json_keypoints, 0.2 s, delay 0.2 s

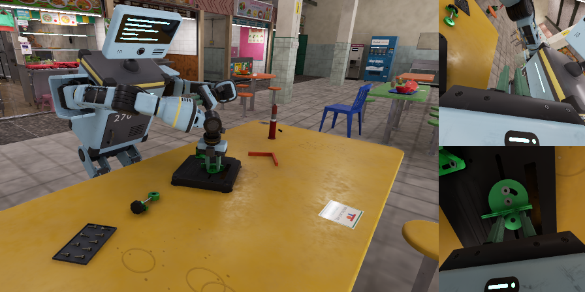R 602 33 56, -8 16 -98, 91 41 0, 32. L 384 119 280, -30 -94 -18, -71 9 70, 13. Base. Camera 1244 -763 529, -57 74 -35, 79 62 3
{"right": {"points": [611.9, 13.6, 174.2, 578.5, 22.4, 56.3, 626.2, 44.2, 56.1]}, "left": {"points": [420.0, 231.0, 301.5, 372.6, 120.0, 291.5, 395.7, 117.0, 268.5]}, "base": [0.0, 0.0, 0.000]}

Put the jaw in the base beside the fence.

{"right": {"points": [611.3, 14.9, 172.2, 571.5, 20.8, 54.4, 632.0, 48.3, 54.0]}, "left": {"points": [420.3, 231.3, 301.9, 372.8, 120.3, 291.8, 396.0, 117.3, 268.8]}}
